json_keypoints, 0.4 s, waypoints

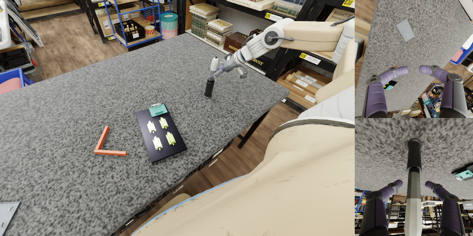R 468 -559 145, 59 17 -79, -27 96 1, 49, tips 0 -33 146, 0 33 146. L 387 368 434, 34 0 -94, 81 50 30, 20, tips 0 18 130, 0 -18 131. Base. Head -37 52. Camera 81 -47 591, 49 -37 -79, -60 -80 0
{"right": {"points": [396.7, -579.4, 239.2, 477.4, -592.1, 144.7, 458.7, -525.3, 145.2], "thumb": [0.0, -33.0, 146.0], "index": [0.0, 32.9, 146.3]}, "left": {"points": [345.8, 367.7, 546.8, 403.4, 377.7, 440.1, 370.9, 357.4, 428.2], "thumb": [0.0, 18.5, 130.1], "index": [0.0, -18.3, 130.5]}, "base": [0.0, 0.0, 0.000], "head": [-0.646, 0.907]}

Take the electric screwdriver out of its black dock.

{"right": {"points": [396.6, -579.7, 239.6, 474.5, -582.3, 145.3, 461.6, -535.9, 145.6], "thumb": [0.0, -21.4, 146.0], "index": [0.0, 22.0, 146.3]}, "left": {"points": [345.0, 367.6, 547.1, 402.9, 377.5, 440.5, 370.0, 357.5, 428.5], "thumb": [0.0, 18.5, 130.2], "index": [0.0, -18.5, 130.6]}, "base": [0.0, 0.6, 0.000]}
